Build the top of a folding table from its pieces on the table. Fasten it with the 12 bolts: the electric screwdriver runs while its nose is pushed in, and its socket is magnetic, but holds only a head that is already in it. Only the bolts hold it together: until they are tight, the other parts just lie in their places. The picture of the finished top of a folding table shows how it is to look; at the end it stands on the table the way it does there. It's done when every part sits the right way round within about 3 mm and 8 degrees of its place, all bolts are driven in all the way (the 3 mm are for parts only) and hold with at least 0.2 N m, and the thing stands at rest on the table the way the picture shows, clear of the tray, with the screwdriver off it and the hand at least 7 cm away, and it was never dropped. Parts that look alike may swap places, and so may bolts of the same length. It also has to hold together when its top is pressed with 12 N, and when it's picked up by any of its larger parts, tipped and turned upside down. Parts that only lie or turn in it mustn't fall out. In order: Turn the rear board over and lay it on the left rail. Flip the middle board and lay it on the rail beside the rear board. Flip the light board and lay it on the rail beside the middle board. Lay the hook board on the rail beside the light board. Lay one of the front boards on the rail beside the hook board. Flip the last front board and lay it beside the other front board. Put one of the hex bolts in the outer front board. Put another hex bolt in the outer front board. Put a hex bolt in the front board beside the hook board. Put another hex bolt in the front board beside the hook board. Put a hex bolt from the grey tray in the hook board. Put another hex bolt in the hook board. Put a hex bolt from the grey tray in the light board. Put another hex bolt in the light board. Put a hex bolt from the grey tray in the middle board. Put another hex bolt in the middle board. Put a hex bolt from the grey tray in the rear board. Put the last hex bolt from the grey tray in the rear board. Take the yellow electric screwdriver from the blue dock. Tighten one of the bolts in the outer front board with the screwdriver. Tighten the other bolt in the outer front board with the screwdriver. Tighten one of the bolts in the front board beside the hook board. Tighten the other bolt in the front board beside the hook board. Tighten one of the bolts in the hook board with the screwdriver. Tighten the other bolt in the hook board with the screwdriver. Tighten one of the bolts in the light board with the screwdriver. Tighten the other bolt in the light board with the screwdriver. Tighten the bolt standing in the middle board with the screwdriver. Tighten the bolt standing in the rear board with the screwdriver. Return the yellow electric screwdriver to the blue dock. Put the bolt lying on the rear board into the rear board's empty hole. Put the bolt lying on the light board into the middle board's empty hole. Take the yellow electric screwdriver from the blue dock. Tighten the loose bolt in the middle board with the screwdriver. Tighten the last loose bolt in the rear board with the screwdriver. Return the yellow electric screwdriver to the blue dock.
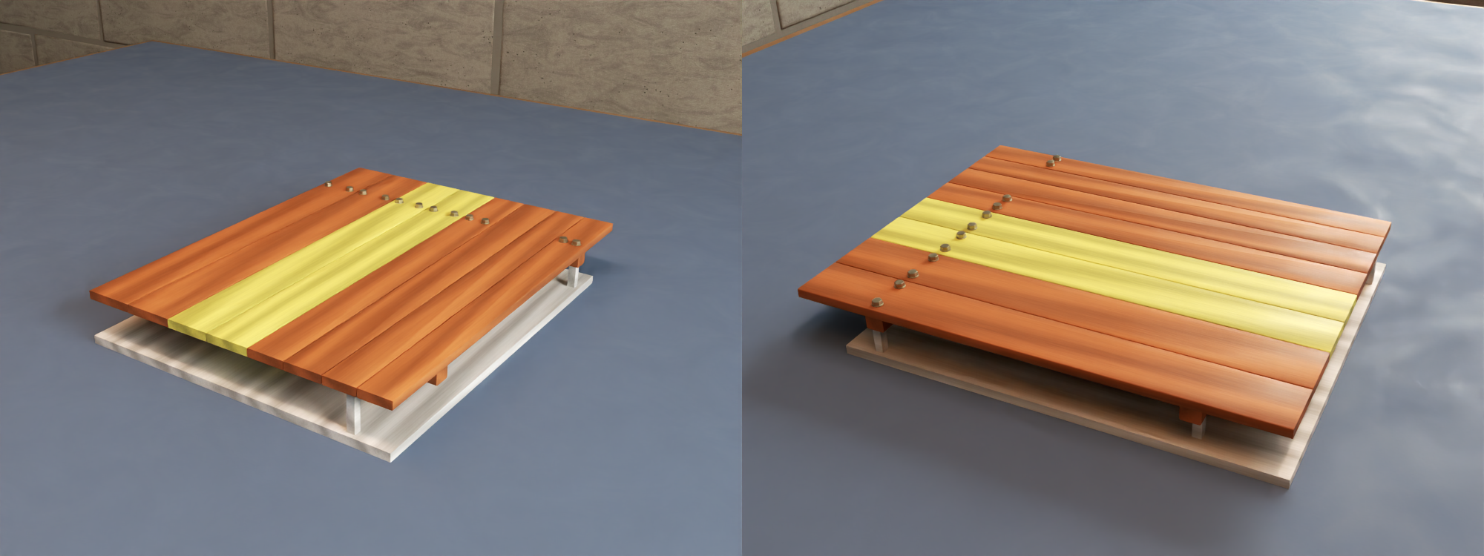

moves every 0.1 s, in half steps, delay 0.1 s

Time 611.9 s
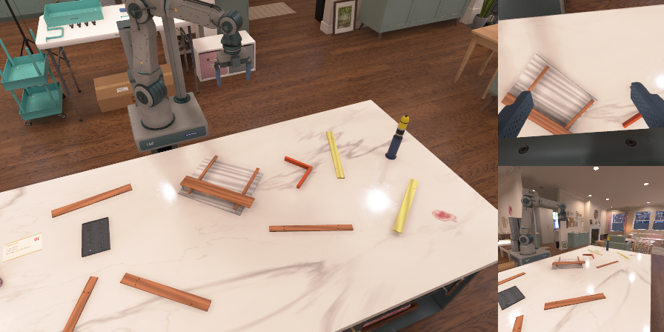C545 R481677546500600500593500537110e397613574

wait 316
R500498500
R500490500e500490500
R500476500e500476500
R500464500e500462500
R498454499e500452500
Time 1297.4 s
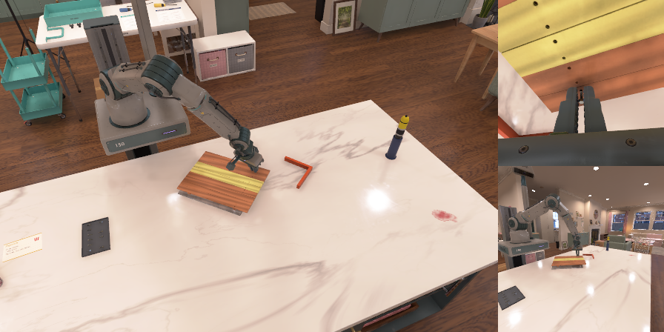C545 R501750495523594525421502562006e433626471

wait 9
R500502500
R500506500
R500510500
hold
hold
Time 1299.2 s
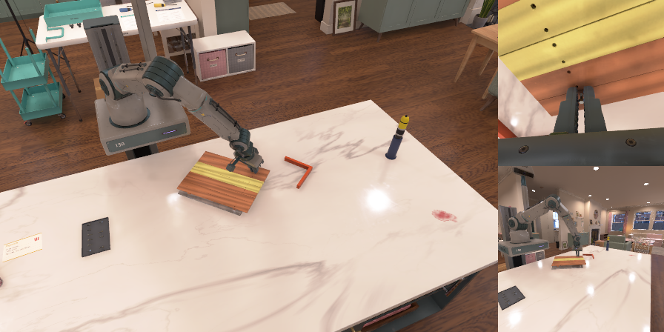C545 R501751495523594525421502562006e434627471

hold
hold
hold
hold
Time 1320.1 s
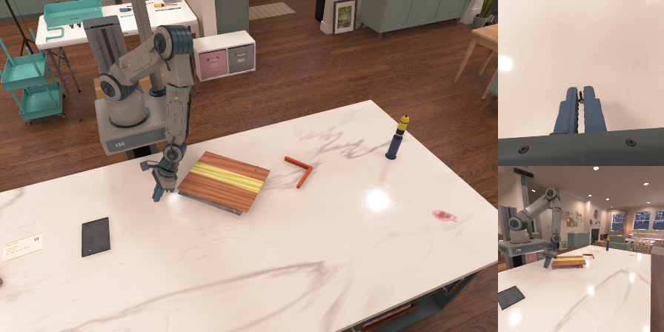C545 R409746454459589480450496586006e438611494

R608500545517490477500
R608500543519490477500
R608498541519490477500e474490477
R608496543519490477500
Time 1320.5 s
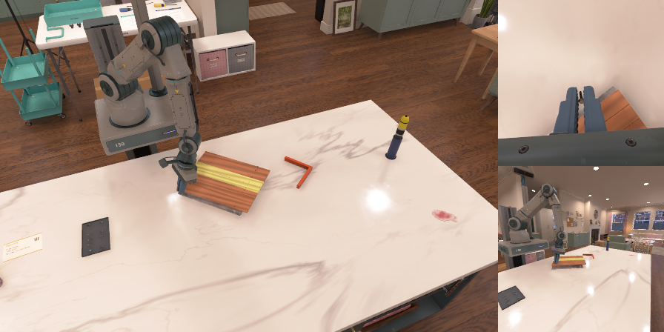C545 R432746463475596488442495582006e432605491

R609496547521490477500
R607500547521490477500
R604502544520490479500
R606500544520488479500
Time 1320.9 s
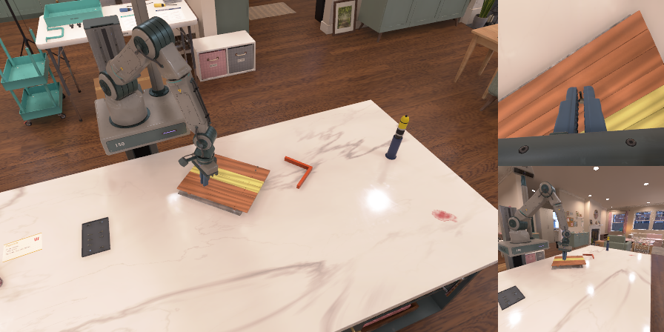C545 R454745473491600500435494576006e428605485

R606498544522488480500
R606496544522490480500
R603494546522490480500
R603494546522490480500
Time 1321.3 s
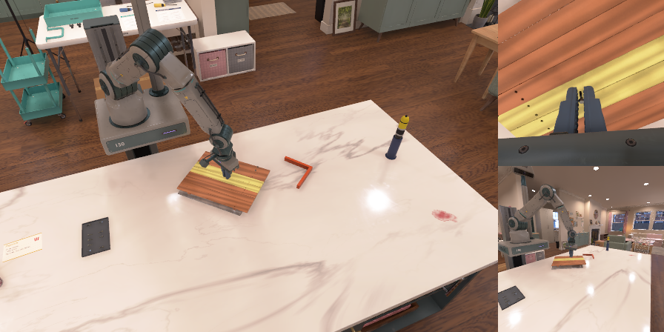C545 R476744482504599514428493569006e427612478

R598498543522490482500
R579506535517492487500
R556514525512494490500
R530522514
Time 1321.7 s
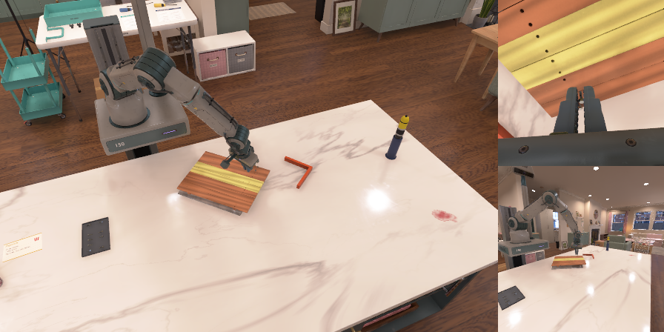C545 R495743491514595529423492563006e429622471

R511526504
R504518501500500498500
hold
hold
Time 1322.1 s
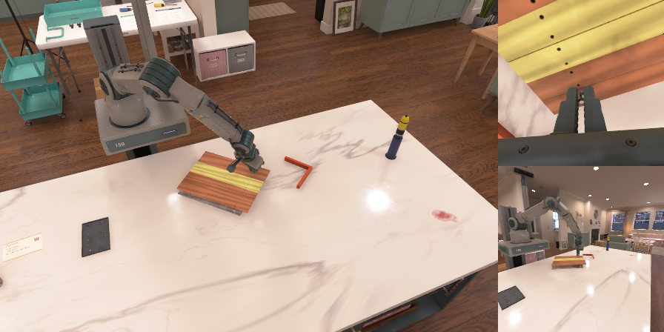C545 R500748493516594531422492562006e432628469

hold
R498500500
hold
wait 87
R500504498
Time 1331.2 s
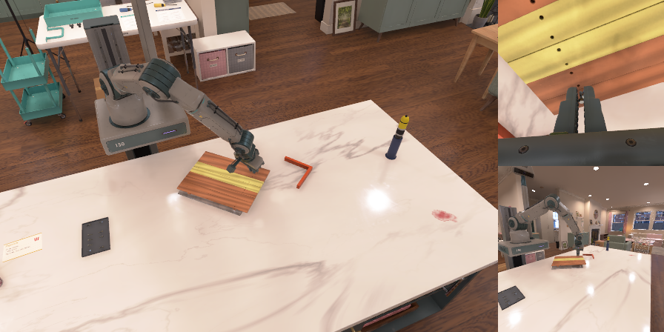C545 R499748493516594531422493562006e432628469

R499508496498498500500
R499510496
hold
hold
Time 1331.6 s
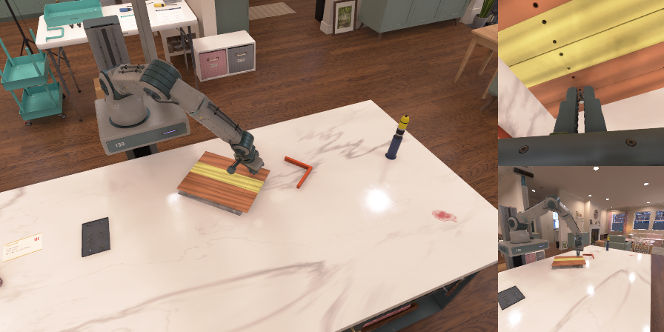C545 R499749492516594531421493561006e432629469

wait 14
R500502500
R500508500
R500510500
hold
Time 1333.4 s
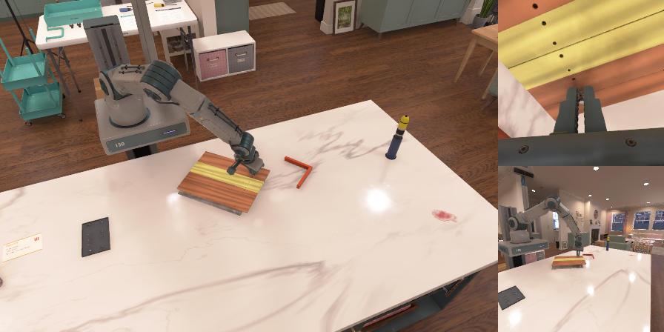C545 R499750492516594531421493561006e432629469

hold
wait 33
R500500500500500500514
R500500500500500500506
hold
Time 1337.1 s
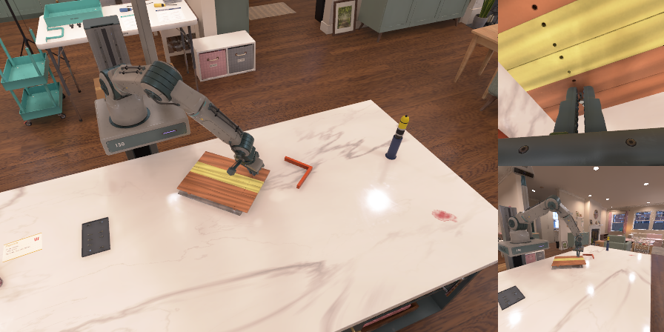C545 R499751492516594531421493561014e433630469

hold
R496492499
R494478497500500502500
R474472487495502505500
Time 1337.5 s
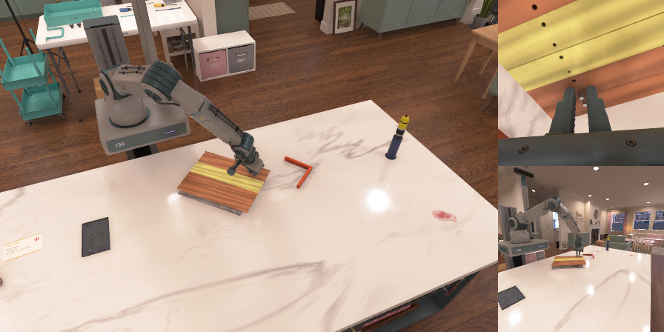C545 R499750492516594531421493561012e432629469

R445478469486506510500
R419488456481510515500
R405498454478512518500
R399504454478512518500
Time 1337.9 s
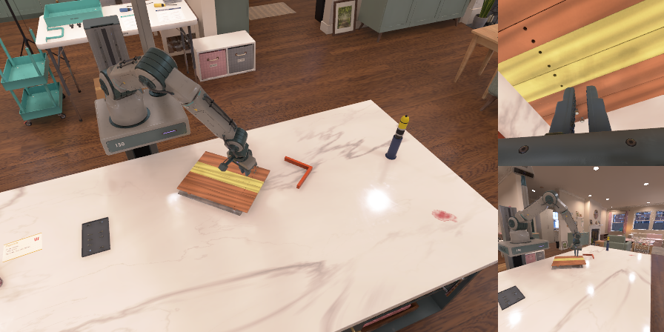C545 R489746486511597522424494565012e429620472

R397504454478512520500
R395502452478512520500
R396504448478510520500
R396504448479510523500
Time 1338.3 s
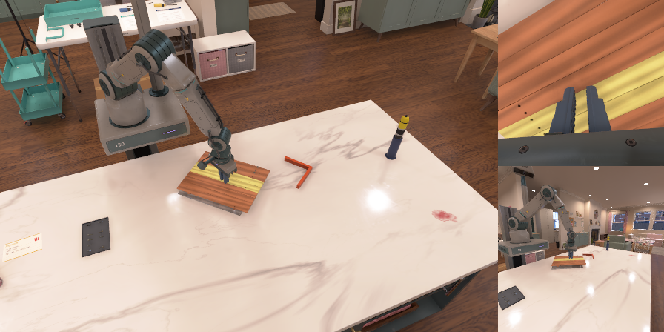C545 R468747477499600507431494572012e429610480

R397502450479512523500
R399500452479512523500
R397500454479510523500
R395500454481510525500
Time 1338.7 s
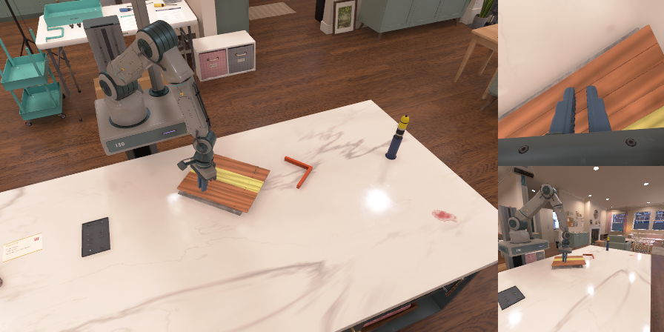C545 R447747466484598493438495578012e431607487

R395500454481510525500
R395500452481510525500
R395502452481510525500
R397502452483510525500
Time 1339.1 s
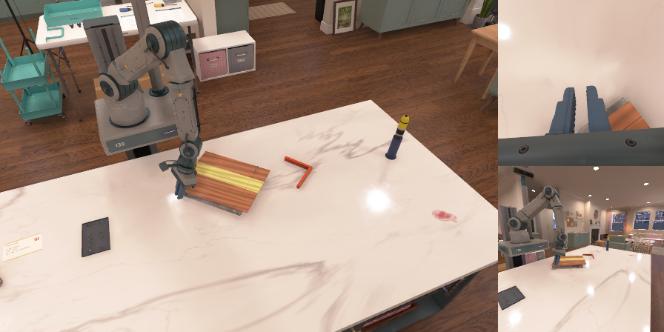C545 R425747457467593482445496583012e436609492

R397500452483510525500
R395500452483512525500
R396498456483510525500e544562504
R396498456485510526500
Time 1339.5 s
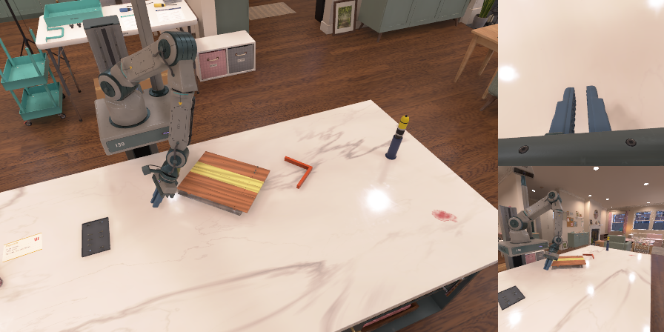C545 R403747447450583475452497588012e443617493

R397498454485510528500
R395498452487510528500
R395496454487510528500
R399498454487510526500
